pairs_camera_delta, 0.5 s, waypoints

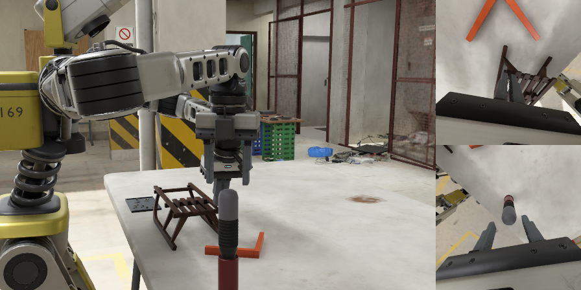R 18 60 862, 0 99 16, 98 3 -19, 56. L 4 142 1205, -12 92 36, -94 1 -35, 6. Base. Camera 447, 0 -99 -16

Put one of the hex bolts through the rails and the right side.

L: position x=+0 y=+4 z=+1 grip=-2
